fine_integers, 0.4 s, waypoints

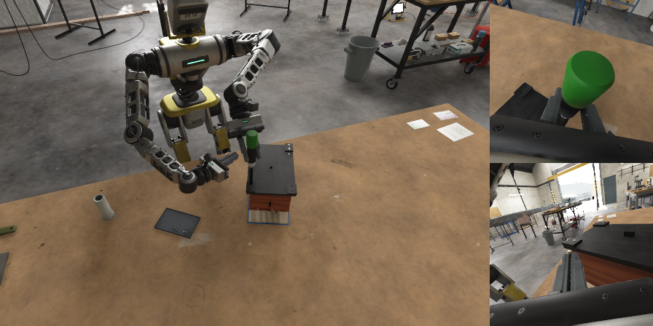R 515 -31 197, -25 97 -7, 97 25 0, 2. L 668 -43 329, 78 -14 -61, -17 -98 0, 29. Base. Camera 1238 -380 960, -62 34 -71, 48 88 0
51548,-3137,19689,-10652,-13706,-9892,183,66847,-4268,32902,27407,-2398,13539,2899,0,0,0

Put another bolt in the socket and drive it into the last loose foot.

51629,-3000,19690,-10630,-13710,-9920,328,66938,-4312,32408,27419,-2409,13498,16,0,-2,-3
